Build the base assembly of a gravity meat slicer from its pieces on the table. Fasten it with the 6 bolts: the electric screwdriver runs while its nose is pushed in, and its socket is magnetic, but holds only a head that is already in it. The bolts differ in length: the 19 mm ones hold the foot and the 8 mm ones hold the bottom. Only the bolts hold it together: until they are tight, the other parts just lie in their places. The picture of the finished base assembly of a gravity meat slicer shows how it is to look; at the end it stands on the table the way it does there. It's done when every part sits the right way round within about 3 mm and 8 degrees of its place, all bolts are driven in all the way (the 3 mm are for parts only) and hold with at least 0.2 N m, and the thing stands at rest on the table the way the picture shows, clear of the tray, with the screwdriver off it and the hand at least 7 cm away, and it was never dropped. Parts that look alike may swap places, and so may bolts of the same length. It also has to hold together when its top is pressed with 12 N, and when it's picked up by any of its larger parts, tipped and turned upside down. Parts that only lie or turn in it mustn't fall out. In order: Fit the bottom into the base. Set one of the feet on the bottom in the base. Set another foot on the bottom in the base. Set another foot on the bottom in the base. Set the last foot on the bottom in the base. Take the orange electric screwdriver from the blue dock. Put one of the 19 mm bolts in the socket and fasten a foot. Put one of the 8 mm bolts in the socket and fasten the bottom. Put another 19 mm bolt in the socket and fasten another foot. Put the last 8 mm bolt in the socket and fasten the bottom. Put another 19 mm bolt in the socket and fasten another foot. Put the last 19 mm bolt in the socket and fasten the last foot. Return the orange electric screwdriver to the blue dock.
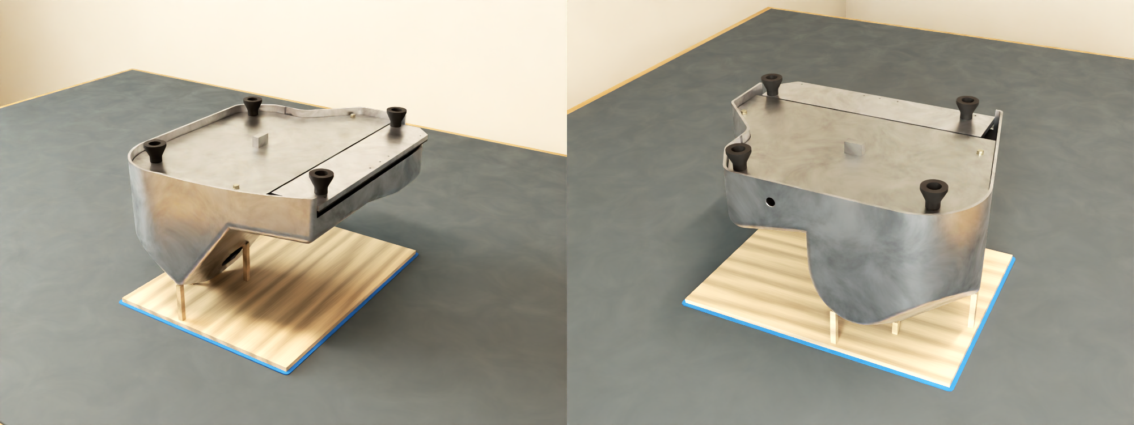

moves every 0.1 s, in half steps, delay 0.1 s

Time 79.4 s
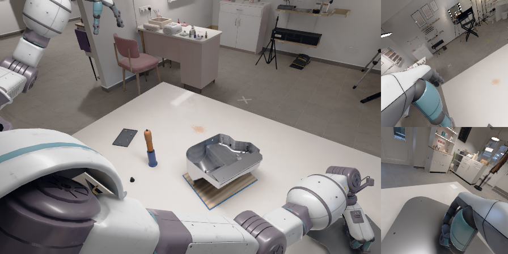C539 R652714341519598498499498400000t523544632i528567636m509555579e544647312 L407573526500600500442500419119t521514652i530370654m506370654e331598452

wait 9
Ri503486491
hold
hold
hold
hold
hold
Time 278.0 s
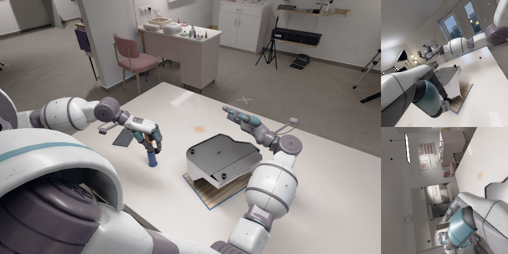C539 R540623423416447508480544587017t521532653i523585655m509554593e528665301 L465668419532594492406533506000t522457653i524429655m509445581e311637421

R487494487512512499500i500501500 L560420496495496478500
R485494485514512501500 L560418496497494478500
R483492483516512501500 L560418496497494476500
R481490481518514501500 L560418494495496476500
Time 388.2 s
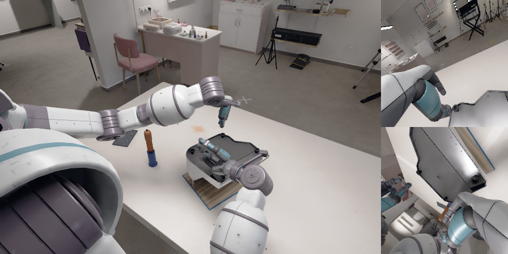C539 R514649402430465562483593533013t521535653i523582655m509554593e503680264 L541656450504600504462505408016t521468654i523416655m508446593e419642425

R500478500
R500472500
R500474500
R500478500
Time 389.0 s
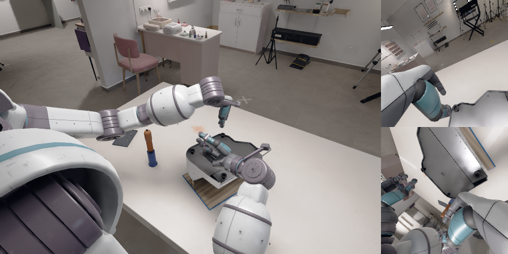C539 R513641402430465562483593533013t521535653i523582655m509554593e506678265 L541656450504600504462505408016t521468654i523416655m508446593e419642425

L500498500
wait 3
Rt501500500
Rt518507500i501503497m500501504
Rt548528490i503506491m499507516
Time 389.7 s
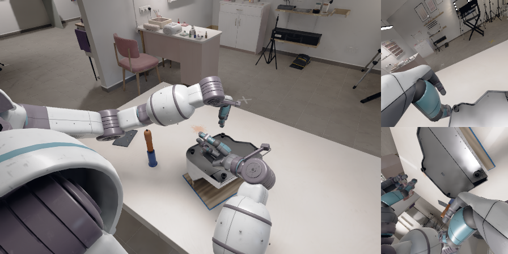C539 R513641402430465562483593533013t522535653i523582655m509554593e506678265 L541656450504600504462505408016t521468654i523416655m508446593e419642425

Rt561550472i506514482m498526533
Rt546566453i507517482m498541537
Rt513561452i505513486
Rt498536470i504507493m500521510
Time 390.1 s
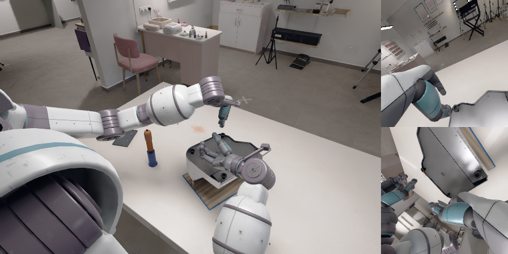C539 R513641402430465562483593533000t590592619i530596635m506586631e506678265 L541656450504600504462505408016t521468654i523416655m508446593e419642425

Rt494514488i502503496m500514503
Rt498503497
Rt499500501
Rt499501500
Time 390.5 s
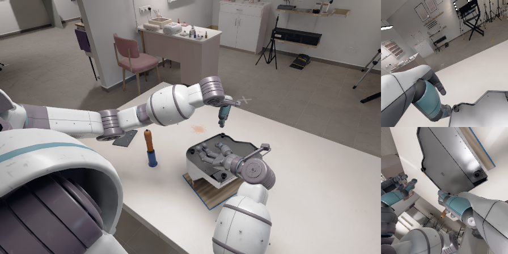C539 R513641402430465562483593533000t584617599i533601630m506603637e506678265 L541656450504600504462505408016t521468654i523416655m508446593e419642425

hold
Rt500501499
Lt500502500i500497500
Lt500514502i499484502
Lt501527502i499472501
Lt500538499i499463498
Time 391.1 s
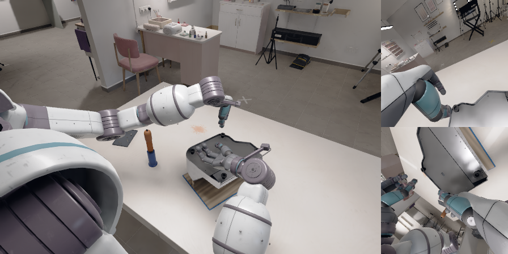C539 R513641402430465562483593533000t583618598i533601630m506605637e506678265 L541656450504600504462505408023t521472654i522411656m508446593e419642425

Lt501529497
Lt500520496i500483496
hold
hold
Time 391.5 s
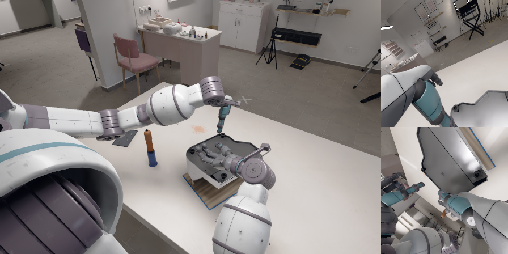C539 R513641402430465562483593533000t583618598i533601630m506605637e506678265 L541656450504600504462505408076t522507654i521375654m508446593e419642425

Li500499500
hold
hold
hold
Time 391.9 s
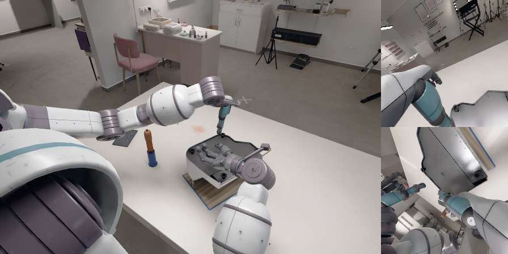C539 R513641402430465562483593533000t583618598i533601630m506605637e506678265 L541656450504600504462505408085t521514652i521370653m508446593e419642425

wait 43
Lt500494501i500501500
L494502502500504500500t500491501i500504501
L486504507500506500500t500489501i500507502
Re511492489 L486504507t500489500i500509501
Re532480472 Lt500489500i500511501
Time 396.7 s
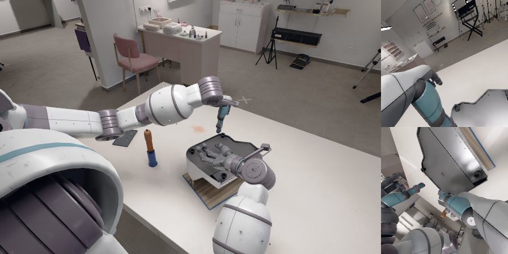C539 R514641402430465562483593533000t583618598i533601630m506605637e506678265 L540656451504600504460505408074t522505653i521375654m508446593e417642426

Re546470463 Lt500489500i500511500
Re548468463 Lt500490500i500510500
Re548466465 Lt500490495i500510500
Re548464465 Lt501489487i500510494
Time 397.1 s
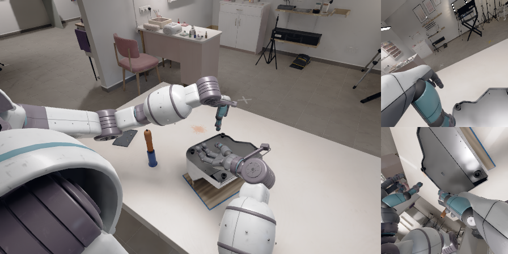C539 R513641402429465561483593533000t583618598i533601630m506605637e515673259 L539656451504600504460505409053t522491653i521389655m508446593e417643426

Re548462467 Lt502490483i501511488
Re546460471 Lt502494487i503510484
Re546460473 Lt501494492i503509487
R498498500500502500500e533470480 L490504505500504500500t500492496i502509492
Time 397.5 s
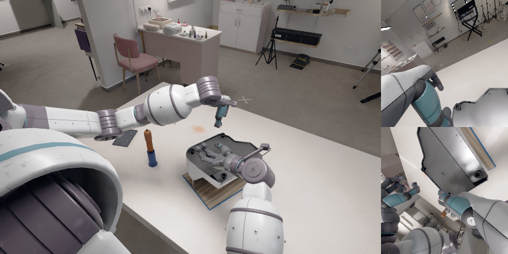C539 R513641402429465561483593533000t583618598i533601630m506605637e525665252 L539656451504600504460505409032t524478637i523404643m508446593e417643426

R490498503504502496500 L473512514500510500500t500490498i501509497
R480490507509502491500 L451512525500518498500t500492499i501509499
R469488514515502487500 L434518532500524498500i501510500e410510530
R457488519521504481500 L422522537498528498500t500496500i501505500
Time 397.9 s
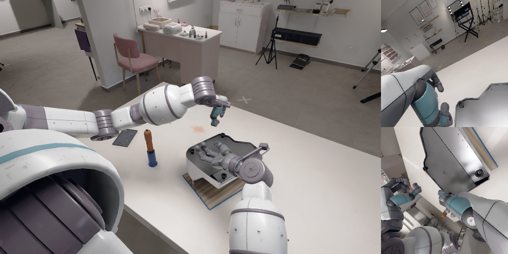C539 R512640402429465561486592537000t583618598i533601630m506605637e528662250 L534658453505600504453506412017t524468633i525416635m508446593e409644429

R449488519525506476500 L412524541498532498500t500494500i501505500
R443492520530508474500 L409526544498532498500t500503500i500502500
R435498518534510472500 L409524544498532498500t500502499i500504499m500500497e375492524
R431508516536514470500 L408526542498532498500t500501499i500504499m500501496
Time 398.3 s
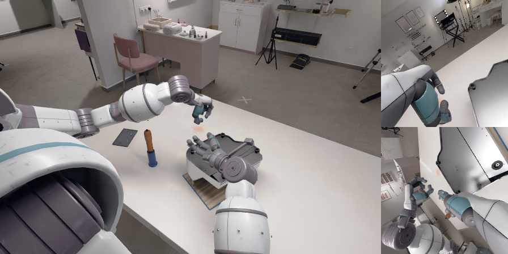C539 R503638406426466558500586551000t583618598i533601630m506605637e522667252 L518662461506600503437506423008t524463633i527422635m508446593e385646434

R431518514536516470500 L407528544498530498500m500500496
R435530514536518470500 L407532544498528498500t500498499m500500496
R439536516536522470500 L409532544498526498500t500498500m500500496
R445540521534524470500 L408534542498522498500t500498500m500500496
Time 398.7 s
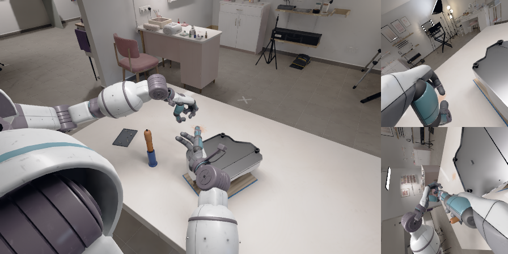C539 R488640409423468556524567571000t583618598i533601630m506605637e505676250 L499668470507600501421506439007t524464632i527426634m508446589e360643437

R450540527530526470500 L408536540498520498500m500500496
R456540535528528470500 L410536542498520498500t500498500m500500497
R463540542528530472500 L410538542498518498500t500497501i500497501m500499508e416464495
R467538550528530472500 L410538540498516500500t500498501m500500508
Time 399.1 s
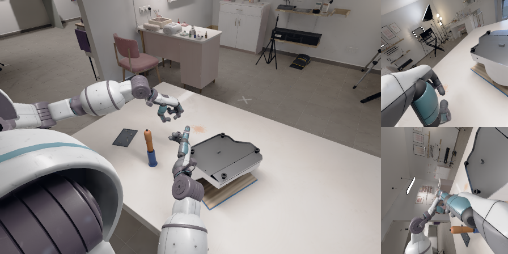C539 R477649415426472561550539578000t583618598i533601630m506605637e486683251 L479675478508600500412507453005t524462632i527427634m509446583e340638436

R469536554526532472500 L410538538498516500500m500499508
R473536556524532472500e561496548 L414538535498516498500
R475538554522532471500e564494562 L414540535500514498500
R475534552524530470500 L412540535500510500500m500500501
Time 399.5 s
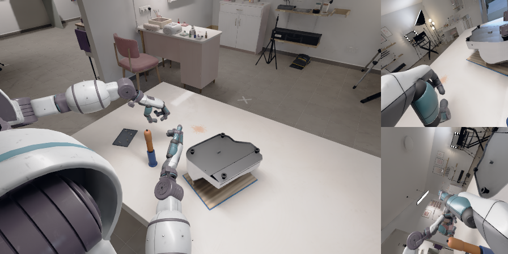C539 R469657427437474573574506567000t583618598i533601630m506605637e490683259 L457684487509600498406508466005t524460633i527424635m509446592e324631435

R475532548522528475500 L408542534498508500500
R475526542521524479500 L408544532498506500500
R478522533515520483500 L412548530500504498500
R486514527511514485500 L416548527500504498500
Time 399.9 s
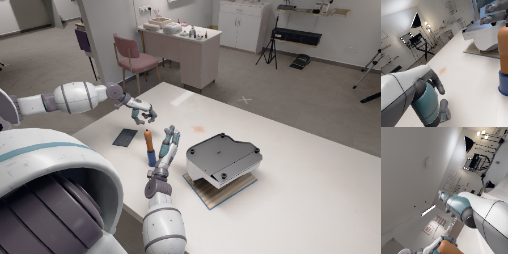C539 R464664438448472580585480548000t583618598i533601630m506605637e492684273 L438693494509600497404508472005t524460633i527424635m509446593e313626431

R491510519507510490500 L415550525
R497506510506506494500 L421550525500502500500
R498504504 L427552523
L439550518500502502500
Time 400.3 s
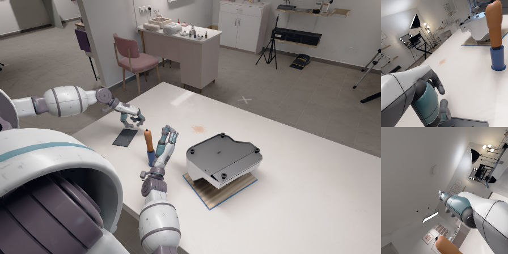C539 R462666442452471583587469539000t583618598i533601630m506605637e489686280 L420704500510599497404509474005t524460633i527424635m509446593e306625427

L453546513
L465540510500502500500
R500500500 L476534507
L488526505
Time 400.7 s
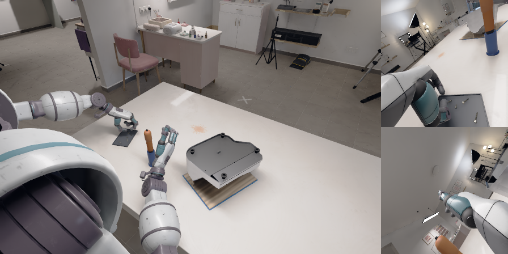C539 R462666442452470583587469539000t583618598i533601630m506605637e489686280 L409714503510599497403509476005t524460633i527424635m509446593e305628424

L496518502
L500510500
L500504500
hold
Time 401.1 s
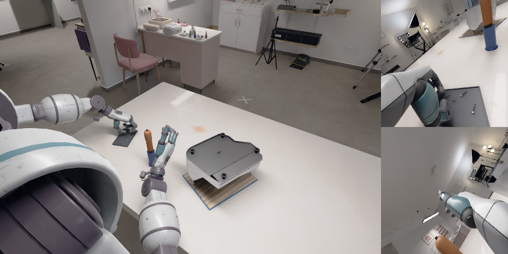C539 R462666442452470583587469539000t583618598i533601630m506605637e489686280 L407718504510599497403509476005t524460633i527424635m509446593e306630423

hold
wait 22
R494500506
R487500515
R478502525
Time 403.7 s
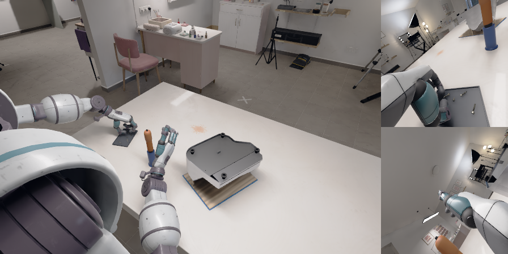C539 R462666443452470583587469539000t583618598i533601630m506605637e489686280 L407718504510599497403509476005t524460633i527424635m509446593e306630423

R470502532500502502500
R462502538
R460502541 L500500500
R464500536498500500500
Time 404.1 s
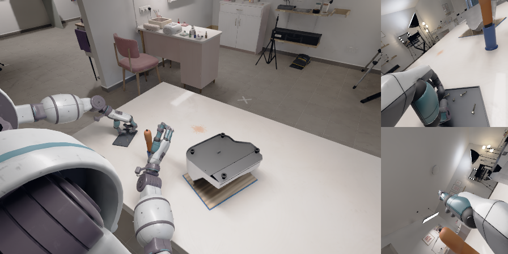C539 R456667448453470583587470539000t583618598i533601630m506605637e483687287 L407718504510599497403509476005t524460633i527424635m509446593e306630423

R466500528
R467500524
R469500522
R473500518
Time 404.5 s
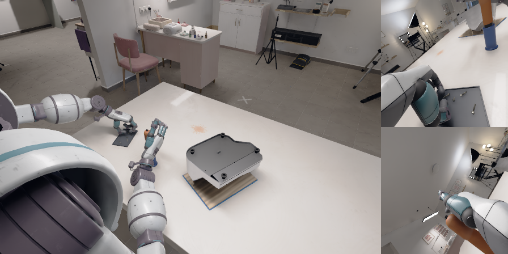C539 R448667456453470583587470539000t583618598i533601630m506605637e476688294 L407718504510599497403509476005t524460633i527424635m509446593e306630423

R479502515
R485502511
R490500507
hold
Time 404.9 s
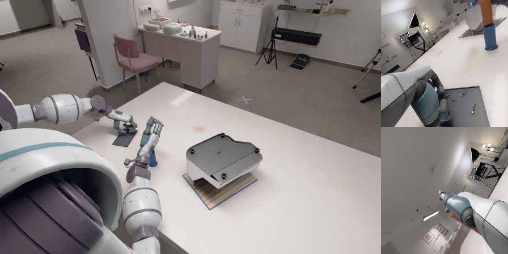C539 R443667459453470583587470539000t583618598i533601630m506605637e472688298 L407718504510599497403509476005t524460633i527424635m509446593e306630423

hold
Ri500492497m501492497
Ri500482490m501480490
Rm500482491
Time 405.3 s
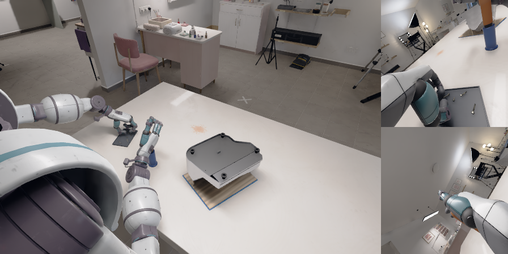C539 R442667460453470583587470539000t583618598i533596628m507601635e472688298 L407718504510599497403509476005t524460633i527424635m509446593e306630423

Ri500486490m500484489
Ri499488489m500487488
Ri500498498m500497498
Rt499500500i500498498m500498498
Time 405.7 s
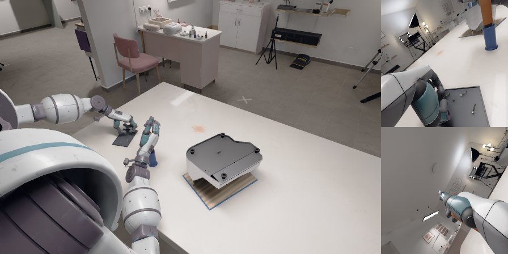C539 R442667460453470583587470539000t583618598i532576613m507578620e472688298 L407718504510599497403509476005t524460633i527424635m509446593e306630423

Rt496502500i500498497m500497497
Rt495502499i500497497m500496496
Rt494503499i500497497m500496496
Rt495502499i500498497m500497497
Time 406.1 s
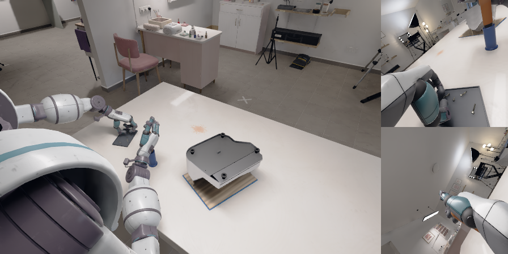C539 R442667460453470583587470539000t579620598i532575612m507576618e472688298 L407718504510599497403509476005t524460633i527424635m509446593e306630423

Rt495502499i500497496m500497496
Ri500497496m500497495
Rt497501499i500497496m500497495
Rt497501499i500498496m500497496
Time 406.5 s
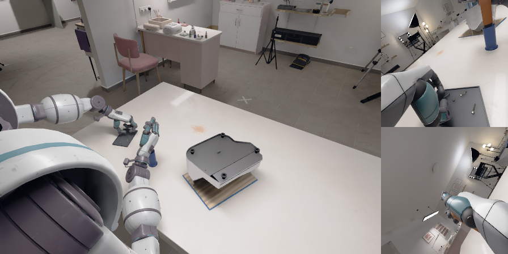C539 R442667460453470583587470539000t574622597i532571607m507572612e472688298 L407718504510599497403509476005t524460633i527424635m509446593e306630423

Ri500498497m500498496
Ri500498497m500498496
Ri500498497m500498496
Ri500498497m500498496
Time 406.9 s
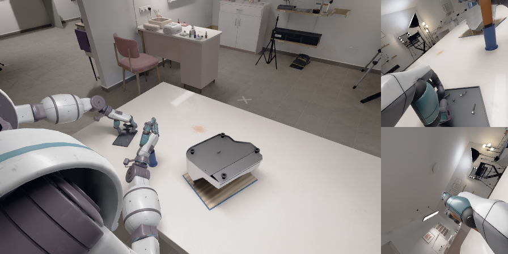C539 R442667460453470583587470539000t571623596i532569603m507569607e472688298 L407718504510599497403509476005t524460633i527424635m509446593e306630423

Ri500498497m500498496
Ri500498497m500498496
Ri500498497m500498496
R500500500t502500501i500498497m500498496
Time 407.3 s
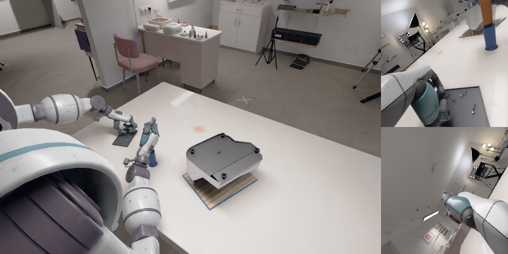C539 R442667460453470583587470539000t571623596i532567600m507566602e472688298 L407718504510599497403509476005t524460633i527424635m509446593e306630423

Rt505498501i500498497m500499496
Rt508497502i500498497m500499496
Rt509496502i500498497m500499496
Ri500498497m500499496
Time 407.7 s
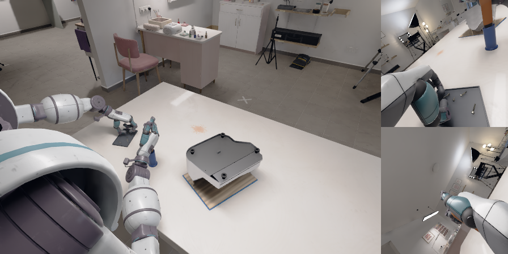C539 R442667460453471583587470539000t578620597i532565598m507565597e472688298 L407718504510599497403509476005t524460633i527424635m509446593e306630423

Ri500498497m500499496
Rm500499496
Ri500498496
Rm500499496
hold
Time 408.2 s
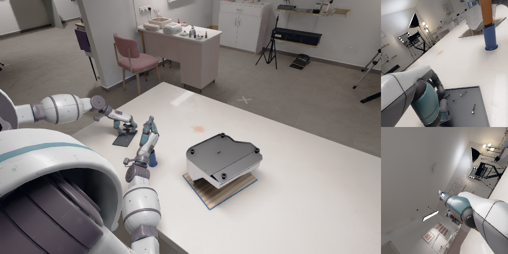C539 R442667460453471583587470539000t584618598i532564597m507563592e472688298 L407718504510599497403509476005t524460633i527424635m509446593e306630423

hold
Ri500499496m500499496
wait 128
R500500500 L504502500
R500496500 L508504500
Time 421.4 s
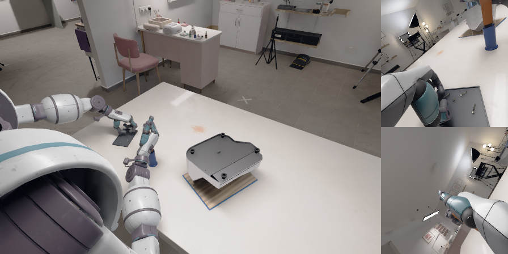C539 R442667460453470583587470539000t584618598i532564596m507563591e472688298 L407718504510599497403509476005t524460633i527424635m509446593e306630423

R502490500 L514508499500502500500
R502480500 L520510501e517506509
R500470498i500499497m500500496 L518514499500502500500
R498462498 L510516499
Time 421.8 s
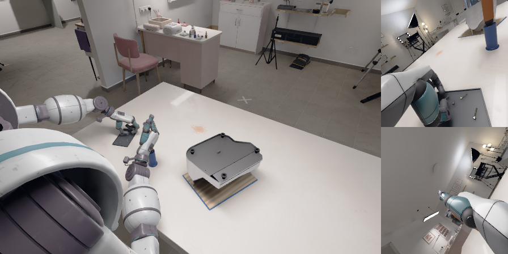C539 R443665460453470583587470539000t584618598i532563596m507562591e472688298 L410720504510599497403509477005t524460633i527424635m509446593e308631424

R498452498 L504516498
R500442500i500499496m500500496e478502495 L502510498
R500432500 L500508498
R500426500498502498500 Li499499501
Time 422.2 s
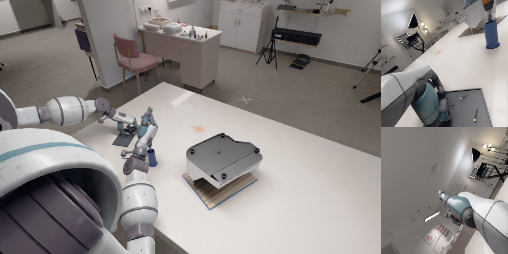C539 R442653460453470583587470539000t584618598i532563595m507562590e468688297 L412722504510599497403509477005t524460633i527424635m509446593e310633424

R500428500i500499496m500500496
R500434500e460502504
R500448502
R502464502500500500500m500500496
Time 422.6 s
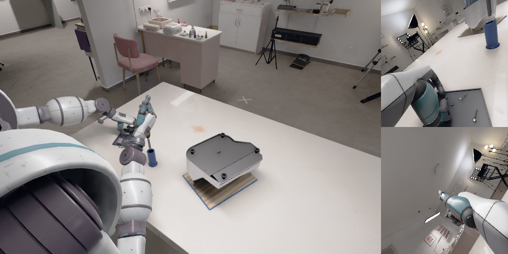C539 R442638460453471583587470538000t584618598i532562595m507561590e459689297 L412722504510599497403509477005t524460633i527424634m509446593e310633424

R500480500i500499496e494500504
R498492500 Li499498502
R500498502
Rm500500496
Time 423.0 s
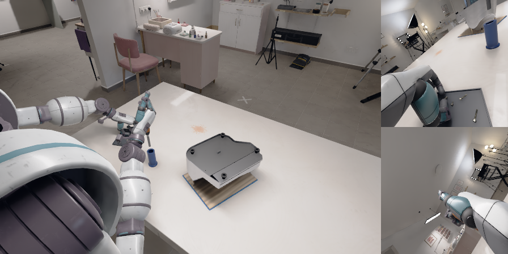C539 R442634460453470583588470538000t584618598i532562595m507561590e457689298 L412722504510599497403509477005t524460633i527424634m509446593e310633424

Li499498503
Li499497503
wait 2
Lt500499500i499499502
Lt500496500i500503501
Lt500495500i501505500
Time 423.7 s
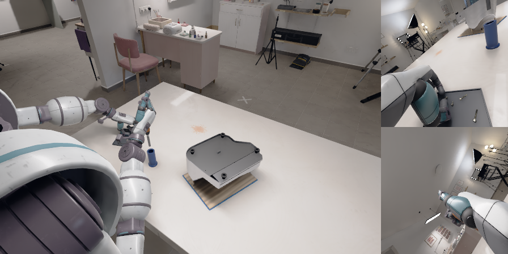C539 R443634460454470583588470538000t584618598i532562595m507561590e457689298 L412722504510599497403510477004t524460633i527425635m509446593e310633424

hold
Lt500496500i501504500
Lt500497500i500504501
Lt500497500
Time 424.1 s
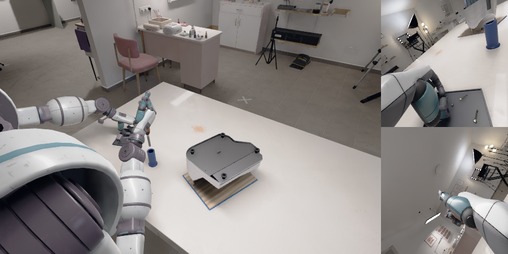C539 R443634460454470583588470538000t584618598i532562595m507561590e457689298 L412722504510599497403509477000t524454633i528430634m509446593e310633424

Lt500496500i500504501
L498504500
Lt500496500i500502500
Lt500499499i500502499m500500499
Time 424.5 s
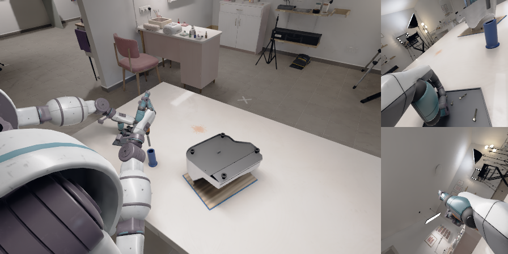C539 R442634460453470583588470538000t584618598i532562595m507561590e457689298 L412723504510599497403509477000t524451633i528434636m509446593e310633424

Lt500498498i501504498m500500496
hold
Lm500500496
Lm500500496
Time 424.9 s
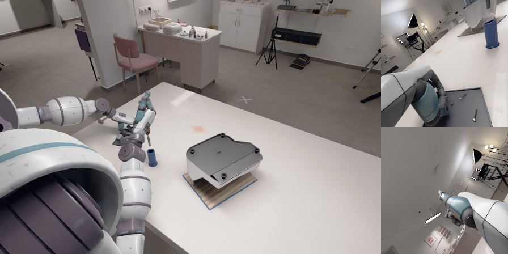C539 R443634460454470583588470538000t584618598i532562595m507561590e457689298 L412723504510599497403509477000t524451632i528435635m509446589e310633424

Lm500500496
Lm500500497
Lm500500498
hold
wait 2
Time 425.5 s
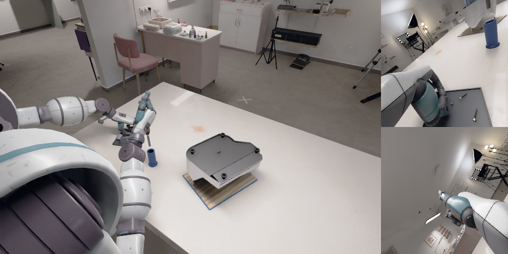C539 R443634460454470583588470538000t584618598i532562595m507561590e457689298 L412723504510599497403509477000t524451632i528435635m509445584e310633424

hold
L500500498t501497499
L500496498
L500492500
L500486500
L500482500
L500482500
